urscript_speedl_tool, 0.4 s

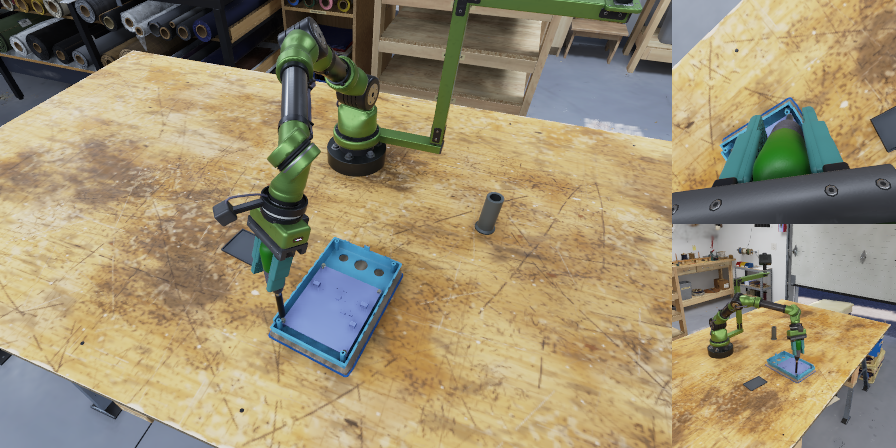R -120 533 407, -27 94 -20, -63 -1 78, 37. Camera 1481, -1 72 70, 100 2 0

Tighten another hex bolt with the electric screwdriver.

speedl(in_tool([-0.003, 0.001, -0.002, 0.01, 0.00, 0.00]), a=5)
rq_move(180)
